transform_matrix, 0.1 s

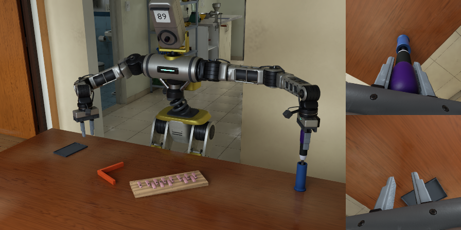R 430 -270 132, 0 0 -100, 86 -50 0, 30. L 313 699 198, 0 -1 -100, -91 -42 0, 34. Base. Camera 1817 891 829, -84 -43 -33, -45 89 -2
right matrix: 0.503 0.864 -0.001 0.430 0.864 -0.503 0.003 -0.270 0.002 -0.002 -1.000 0.132; gripper: 0.030
left matrix: 0.415 -0.910 0.000 0.313 -0.910 -0.415 -0.011 0.699 0.010 0.005 -1.000 0.198; gripper: 0.034
base: 0.000 0.000 0.000

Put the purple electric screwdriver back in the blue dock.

right matrix: 0.503 0.864 0.000 0.429 0.864 -0.503 0.003 -0.270 0.003 -0.002 -1.000 0.132
left matrix: 0.414 -0.910 0.002 0.313 -0.910 -0.414 -0.012 0.698 0.012 0.003 -1.000 0.184; gripper: 0.024
